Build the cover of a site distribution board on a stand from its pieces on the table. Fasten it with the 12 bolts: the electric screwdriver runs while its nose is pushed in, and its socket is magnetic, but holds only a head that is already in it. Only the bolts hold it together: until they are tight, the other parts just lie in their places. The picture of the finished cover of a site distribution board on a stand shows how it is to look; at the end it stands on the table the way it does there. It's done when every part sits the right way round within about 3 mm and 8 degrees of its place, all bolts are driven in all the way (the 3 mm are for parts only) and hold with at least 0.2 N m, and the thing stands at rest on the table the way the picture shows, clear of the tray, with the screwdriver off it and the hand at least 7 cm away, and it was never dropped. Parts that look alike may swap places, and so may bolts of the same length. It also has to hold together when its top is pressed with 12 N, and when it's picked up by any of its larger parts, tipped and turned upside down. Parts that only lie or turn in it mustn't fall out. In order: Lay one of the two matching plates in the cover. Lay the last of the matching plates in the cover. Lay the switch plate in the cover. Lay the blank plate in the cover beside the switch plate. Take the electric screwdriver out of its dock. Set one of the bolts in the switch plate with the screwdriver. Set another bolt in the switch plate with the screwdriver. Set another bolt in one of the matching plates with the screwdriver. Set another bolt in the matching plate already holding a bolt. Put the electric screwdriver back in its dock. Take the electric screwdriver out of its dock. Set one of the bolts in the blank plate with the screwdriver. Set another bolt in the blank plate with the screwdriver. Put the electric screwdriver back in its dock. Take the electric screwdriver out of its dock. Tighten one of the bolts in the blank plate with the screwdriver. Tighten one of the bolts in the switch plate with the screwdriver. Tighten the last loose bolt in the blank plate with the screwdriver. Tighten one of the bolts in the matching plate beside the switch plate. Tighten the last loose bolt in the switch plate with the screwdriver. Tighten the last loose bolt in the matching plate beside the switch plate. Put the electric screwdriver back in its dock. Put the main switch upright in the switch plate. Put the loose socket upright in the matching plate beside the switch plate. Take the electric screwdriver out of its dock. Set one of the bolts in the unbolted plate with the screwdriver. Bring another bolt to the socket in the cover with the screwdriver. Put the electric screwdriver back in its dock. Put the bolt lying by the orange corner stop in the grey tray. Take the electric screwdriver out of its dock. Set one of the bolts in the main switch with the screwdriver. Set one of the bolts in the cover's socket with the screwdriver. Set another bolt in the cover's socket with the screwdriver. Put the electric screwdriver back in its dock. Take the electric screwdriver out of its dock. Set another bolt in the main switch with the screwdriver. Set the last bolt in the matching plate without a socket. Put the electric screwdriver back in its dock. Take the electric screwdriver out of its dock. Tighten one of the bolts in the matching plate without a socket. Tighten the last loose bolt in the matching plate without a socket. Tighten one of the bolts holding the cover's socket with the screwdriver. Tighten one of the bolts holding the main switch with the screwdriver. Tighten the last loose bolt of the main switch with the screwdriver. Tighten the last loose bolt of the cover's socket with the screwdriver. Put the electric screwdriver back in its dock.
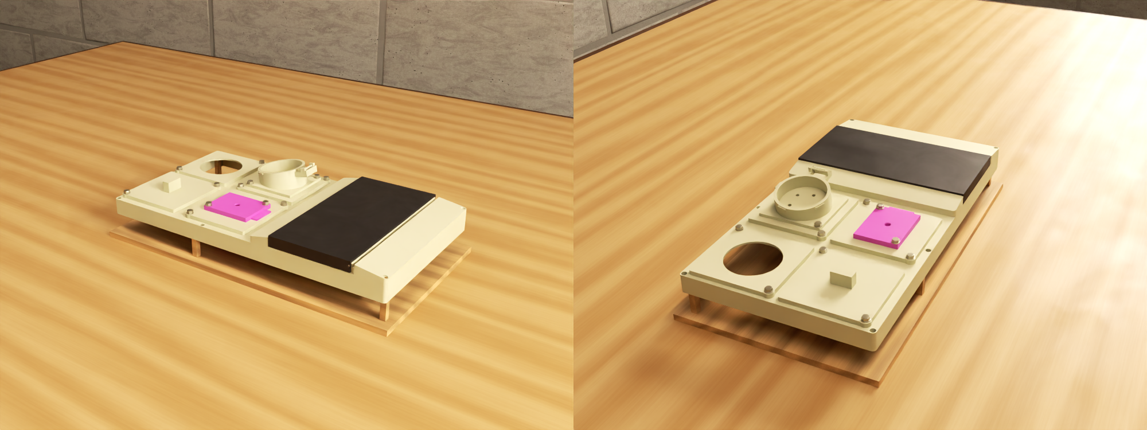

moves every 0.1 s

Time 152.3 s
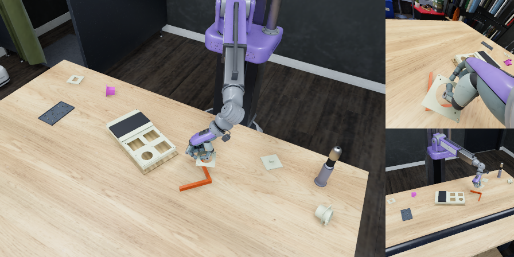C545 R503728436497596471401502517000t518537604i519559604m507533572r492529566l483531559e537677474

R453499526500516500500
R452498528500516500500
R454498526500516500500
R456499525500516500500
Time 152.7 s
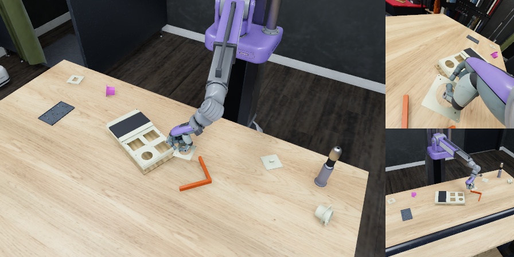C545 R483728447491596472408503539000t518537604i519559604m507533572r492529566l483531559e522677477

R456499526501516500500
R457499526501516500500
R457498525500516500500
R457498525500516500500
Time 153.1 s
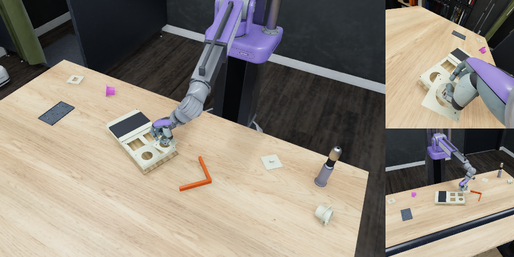C545 R465728457486596475420503560000t518537604i519559604m507533572r492529566l483531559e507676480

R456499526500516500500
R458501525500515500500
R460505523501513500500
R463511521501511501500
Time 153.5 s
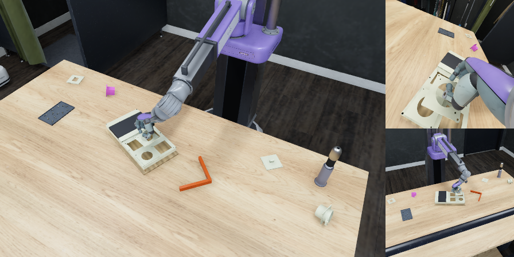C545 R447729468482596479434503575000t518537604i519559604m507533572r492529566l483531559e490677482

R467518519500509501500
R474523516500506500500
R482524512
R488521509
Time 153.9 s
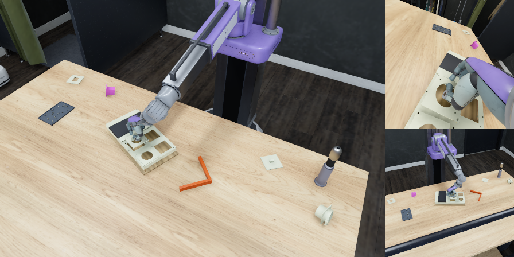C545 R437740474480596481439503580000t518537604i519559604m507533572r492529566l483531559e479685485

R493515505
R495508503
R498503502
hold
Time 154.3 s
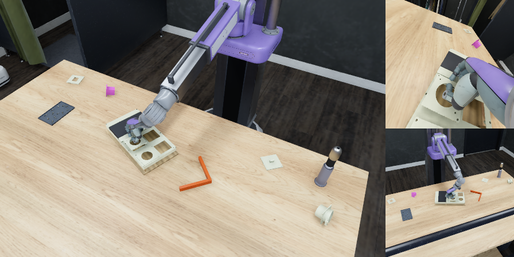C545 R435743474480596481439503579000t518537604i519559604m507533572r492529566l483531559e477689486

hold
hold
R500499501
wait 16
R500501501
R500502501501500501500
R500503501501499501500
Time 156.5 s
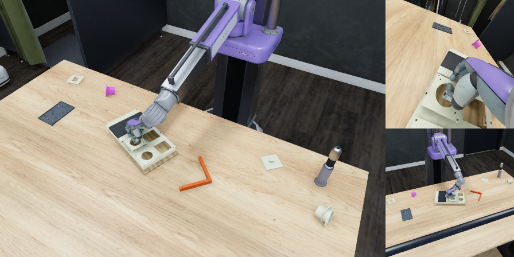C545 R435744474479596482439502579000t518537604i519559604m507533572r492529566l483531559e478690485

R500503501501499500500
R500503502501499500500
hold
R500500501t499503498
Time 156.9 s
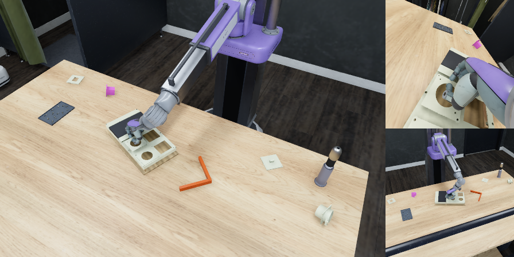C545 R435745475479596483438501579000t518537604i519559604m507533572r492529566l483531559e478692485

hold
hold
hold
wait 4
Rt501503499
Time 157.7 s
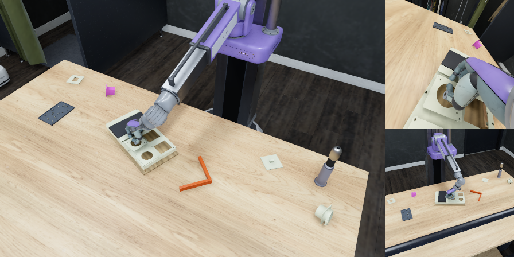C545 R435745475479596483438501579000t517537603i519559604m507533572r492529566l483531559e478692485

hold
hold
hold
Rt500503498
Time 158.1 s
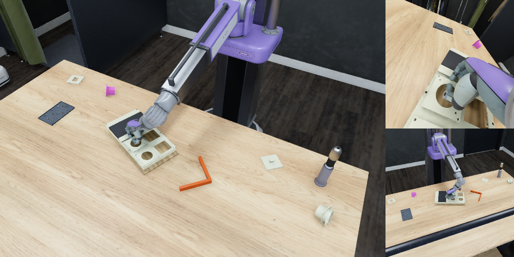C545 R435745475479596483438501579000t517537604i519559604m507533572r492529566l483531559e478692485

R500500500499503501500
R500501500498505502500
R500502500
R500501501t501503499i501496498
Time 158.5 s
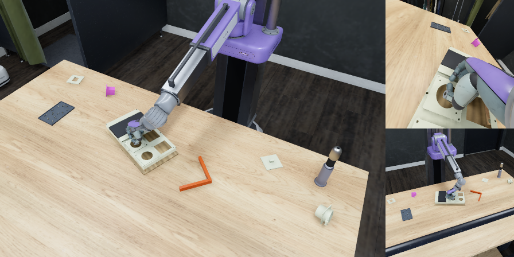C545 R435746474477596482442501581000t517538603i519557603m507533572r492529566l483531559e478693484

R500501501
R500501501t501503499
R500499501i500497498
Ri500497499
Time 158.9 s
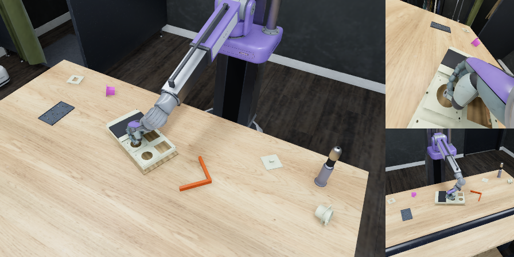C545 R435746474477596482442501581000t518540602i520554602m507533572r492529565l483531559e478693484

Rt500502500
Rt500502500i501497499
Rt500503500
hold
Rt500503499
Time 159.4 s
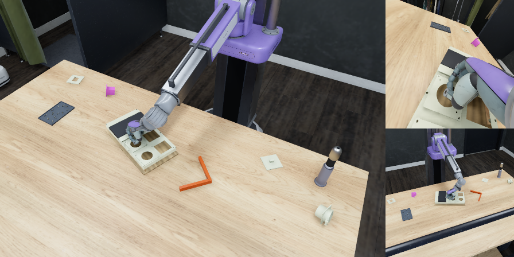C545 R435746474477596482442501581000t518541603i520554603m507533572r491529565l483531559e478693484

Rt500501500i500498499m500500503r500500502l501500502
Rt499497502i499503500m500501508r500501505l500500505
Rt499493501i499507501m500502511r500501506l499501509
Rt499493501i498508501m499503511r500502510l499501506
Rt500495501i499506502l499501506
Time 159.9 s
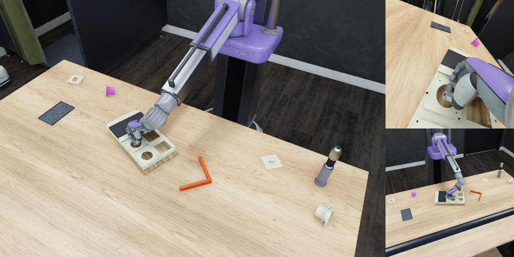C545 R435746474477596482442501581000t517535604i519559603m507535584r492530572l482532567e478693484

Rt500498500i499505502r500501506
Ri499505502m500501501
R499500501i499504502
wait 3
Ri499504502
hold
R499499501i499504503
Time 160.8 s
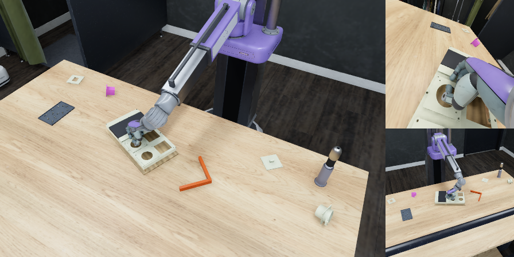C545 R435746474477596482442501581001t517533604i519561604m506536587r492531578l482532570e478693484

R499497502
R500493501501500499500
R502487500502500497500
R506483497504500494500i500500499
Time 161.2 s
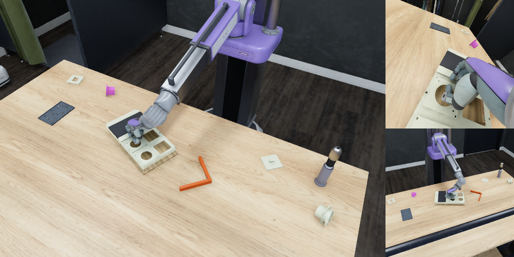C545 R436742474479597485442501581003t517533604i518565606m506536587r492531578l482532570e478690484

R510480495507500491500i500498498
R512481493509500489500
R512482492509500488500
R510485494508500490500i500499500
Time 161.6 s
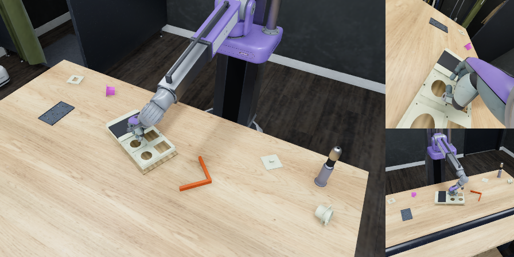C545 R441735471495600497442500581002t517533604i518563604m506537587r492531578l482532570e476682476

R507489496505500492500
R504494498503500495500
hold
R500498501
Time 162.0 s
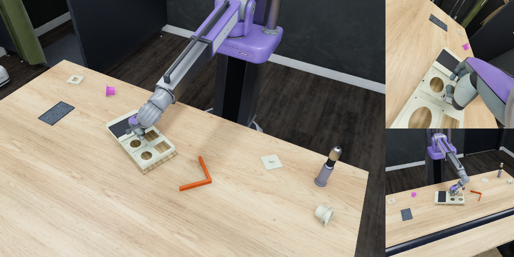C545 R443733471501600501442500581001t517533604i518562605m506537587r492531578l482532570e474679472

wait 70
R500498501
R500495500
R500492500
R500490501
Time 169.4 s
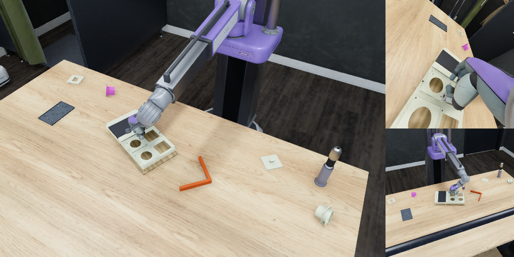C545 R443731470500600501442500581001t517533604i518562605m506537587r492531578l482532570e474678472

R500488502
R500487502
R499488501
R499490501
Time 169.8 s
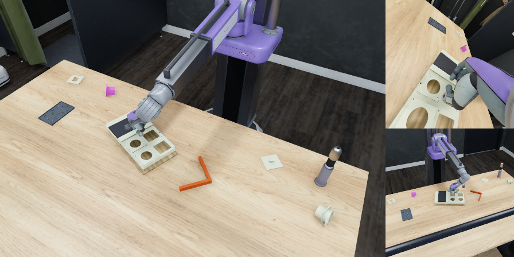C545 R443726470501600501442500581001t517533604i518562605m506537587r492531578l482532570e474674472

R500493501
R501496501
hold
hold
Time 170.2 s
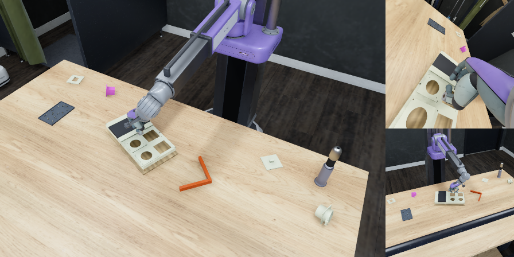C545 R443725470500600501442500581001t517533604i518562605m506537587r492531578l482532570e474672472

hold
hold
B500493500
B500479500
B500464500
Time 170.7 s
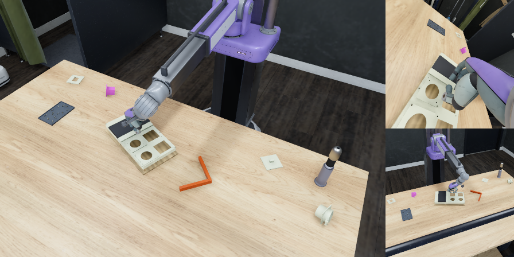C545 R438725473500600501442500581001t517533604i518562605m506537587r492531578l482532570e471672474

R497499503 B500454500
B500452500
B500457500
B500469500
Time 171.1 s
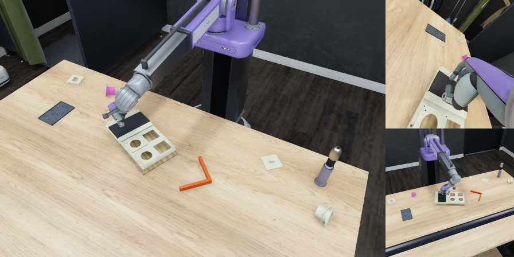C545 R421725483501600500442500581001t517533604i518562605m506537587r492531578l482532570e454672483

B500485500
hold
hold
hold
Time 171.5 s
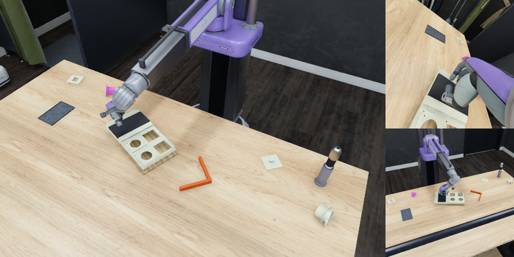C545 R420725483500600501442500581001t517533604i518562605m506537587r492531578l482532570e451672485

hold
hold
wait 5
R499499503
R497499507500501500500
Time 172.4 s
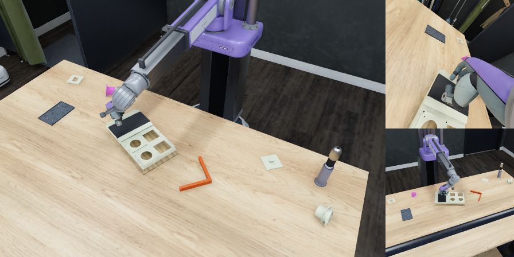C545 R419725484501600501442500581001t517533604i518562605m506537587r492531578l482532570e450672485

R492499514500503501500
R487498521499505502500
R482498529499506502500i500501500
R478498535500508503500
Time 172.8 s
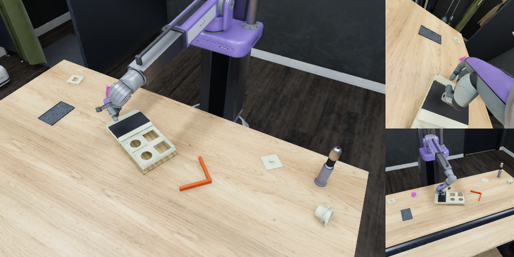C545 R414724492498600500447499585002t517533604i518562605m506537587r492531578l482532570e446672492

R476499539500509503500t500499500
R476499541499509503500
R475499543499510504500
R473498543500510504500
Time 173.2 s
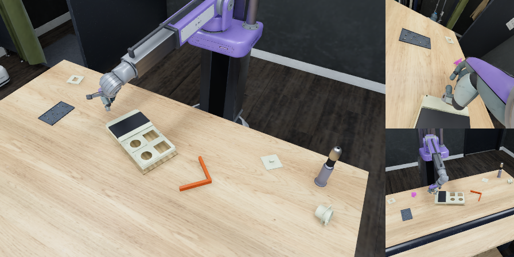C545 R403724509494600499459498591003t517532604i518563605m506537587r492531578l482532570e437672506

R472497544500510503500t500499500i500501500
R473498545500510503500
R473500545500510504500
R474501544500509504500
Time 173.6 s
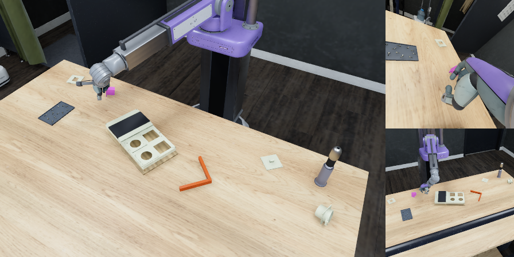C545 R391724527489599500473497596004t517532604i518564605m506537587r492531578l482532570e426673520

R474500544500509504500i500501500
R474498544499510504500
R474498545499510504500t500499500
R474499545500510503500
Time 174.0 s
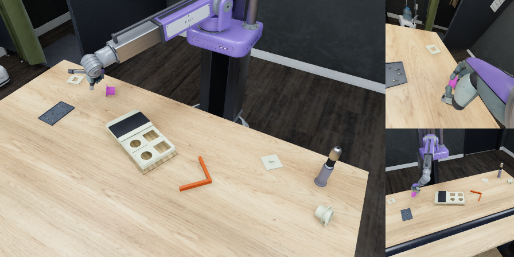C545 R380724546484599500487498599005t517531604i518565605m506537587r492531578l482532570e415673535

R474500544500510503500
R473500543500510504500
R473501543500509504500t500499500i499501500
R474502543500509504500
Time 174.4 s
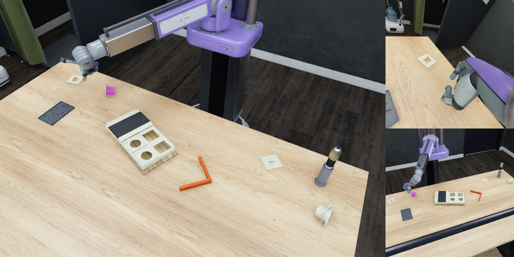C545 R368725565479598503502498600005t517531604i518565605m506537587r492531578l482532570e403674549

R474502542500510504500
R473500542500510504500
R474501541500509503500t500499500
R477505539500508503500
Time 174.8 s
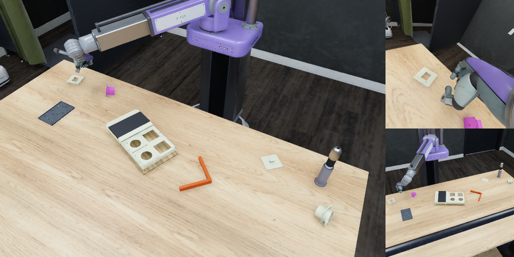C545 R356725583475597505516499599007t518530604i518566605m506537587r492531578l482532570e391675563

R480511535500507503500
R482518531500505502500
R485523524500503502500
R489525518
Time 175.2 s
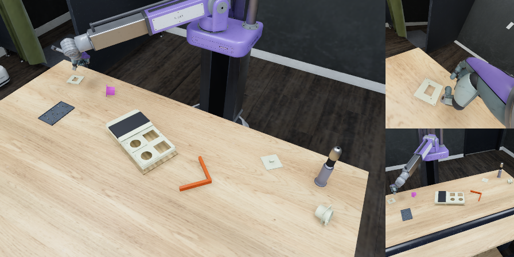C545 R348733596473596507524500597007t518529604i518566605m506537587r492531578l482532570e382682573

R494521513
R498514507
R499508504
hold
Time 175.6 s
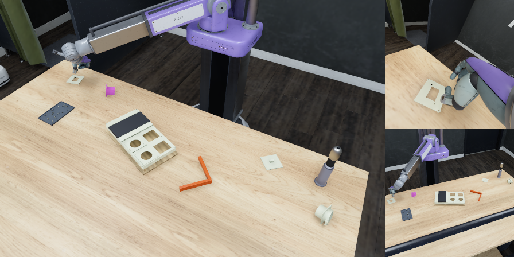C545 R346740600472596507524500597007t518529604i518566605m506537587r492531578l482532570e380688576

hold
hold
hold
R501499500
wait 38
R500501501
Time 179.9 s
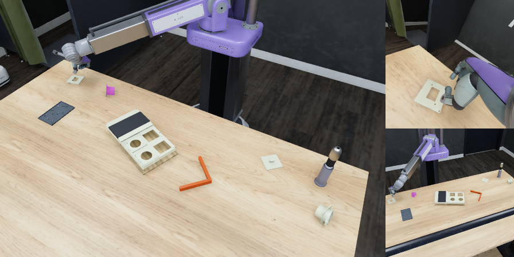C545 R346740600472596507524500597007t518529604i518566605m506537587r492531578l482532570e381688576

R498504502
R495509503
R491514505
R489518506500499500500
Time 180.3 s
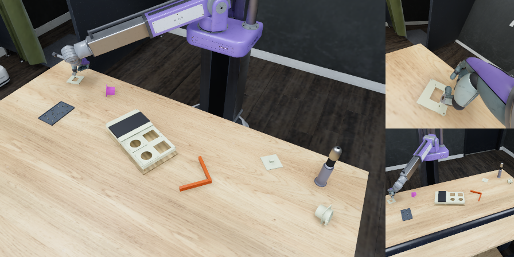C545 R343745602473596507524500597007t518529604i518566605m506537587r492531578l482532570e378692577

R490519505
R493517504
R495514503
R498509502
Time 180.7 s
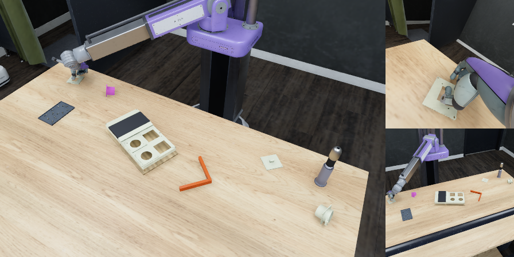C545 R340753603473596507523500597007t518529604i518566605m506537587r492531578l482532570e375699579

R500505501
R500502500
R500500500
hold
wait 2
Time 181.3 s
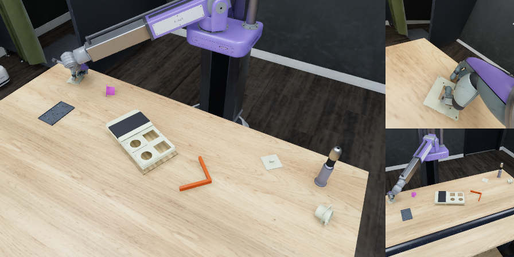C545 R340754603472596507523500597007t518529604i518566605m506537587r492531578l482532570e374700579

hold
R501500500
R501501500
R500502500
hold
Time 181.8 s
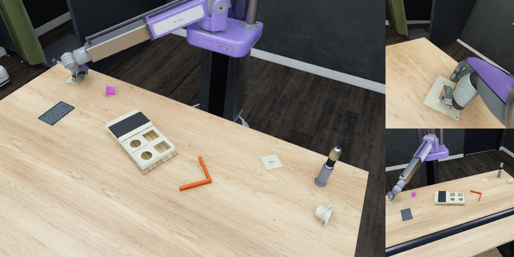C545 R340755603472596507523500597007t518529604i518566605m506537587r492531578l482532570e374701579

R501501501
R501501501
R500502500
R500502500
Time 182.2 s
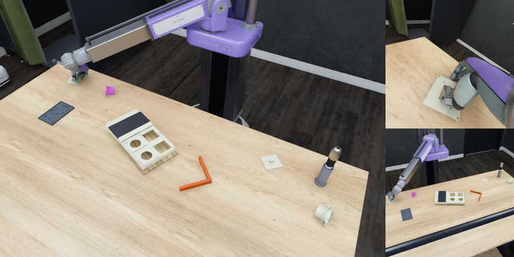C545 R340755603472596507523500597007t518529603i518566605m506537587r492531578l482532570e374701579

R501499500
Rt500500501
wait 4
Rt500501499i500499500
Rt500505500i501496500
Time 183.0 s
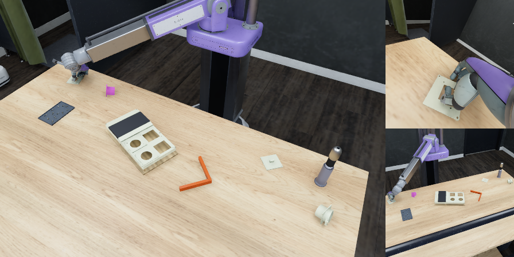C545 R340755603472596507523500597006t518530604i518565605m506537587r492531578l482532570e374701579

Rt500505500i501496500
Ri501495499
Rt500502500i501495499
Rt500497500i501495499
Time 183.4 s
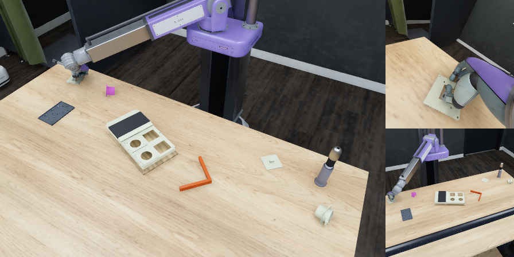C545 R340755603472596507523500597000t518533605i519560604m506537587r492531578l482532570e374701579

R500500500t500498499i500499499
Rt500502498i500498499m500499498r500499497l501500499
Rt500504498i500498498m500498496r500499496l502499496
R501500501t500505498i500496498m500498496r500499496
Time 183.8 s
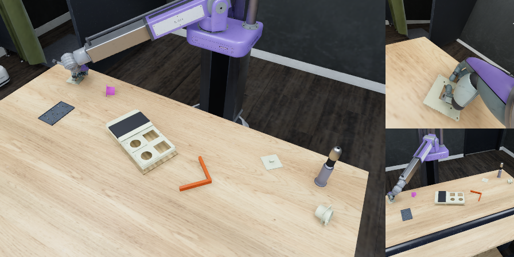C545 R340755603472596507523500597000t518533604i519560604m506535584r492530576l483532568e374702579

R501501501m501498496r500499496l501499496
Rm501498496r500499496l501499496
Rm500499496r500499496l501499496
Rm500499496r500499496l501500497
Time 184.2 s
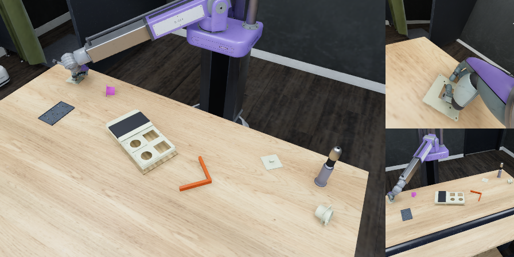C545 R340755603472596507523500597000t518534604i519560604m507533579r492529571l483530563e374702579

Rm500499496r500499496l501500498
Rm500499496r500499496l500500498
R500500500m500500496
Rt499502498r500500497l500501499
Rm500500498
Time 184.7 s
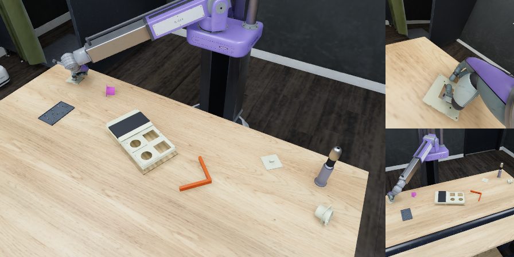C545 R340755603472596507523500597000t518534604i519560604m507533574r492528567l483531559e374702579

hold
Rr500501498
hold
hold
Ri501494497r499500498
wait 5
Rt498502498
R501499500
R501497500
R501494501
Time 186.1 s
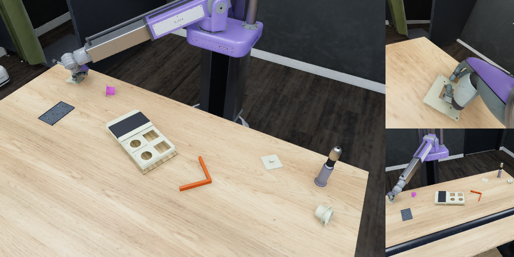C545 R340755603472596507523500597000t518534604i519560604m507533573r492529566l483531559e374701579

R501490501
R500489501
R500491500
R500495500
